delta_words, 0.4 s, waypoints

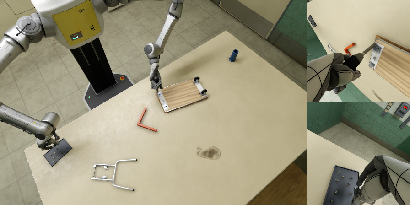R -645 1080 300, 7 100 -6, -89 4 -45, 0, tips 18 40 122, 19 62 124, 7 47 80, -11 44 72. L 24 995 654, 73 31 -61, 68 -49 55, 0, tips 25 -81 121, 25 -84 102, 5 -56 89, -12 -44 80. Base. Camera 1894, -4 88 47, 100 5 0

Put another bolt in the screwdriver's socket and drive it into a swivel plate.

R right 0 tipaway 0t500500500i499500500m500500500r500500500 L right 1 down 5 away 2 tipright 1t504485488i500506498m500501496r500500495 B500500500
